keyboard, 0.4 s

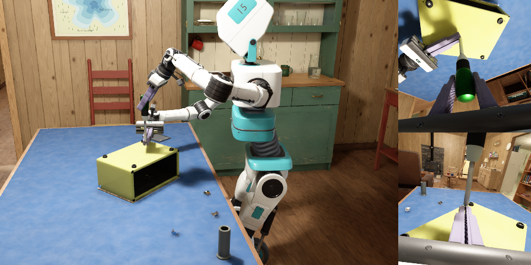R -227 628 1683, -1 14 -99, -100 0 1, 2. L -235 460 1674, -53 83 15, -27 1 -96, 37. Base. Camera 829, 0 33 95, 100 -1 0

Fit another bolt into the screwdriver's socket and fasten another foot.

R> d1 r1 L> x37
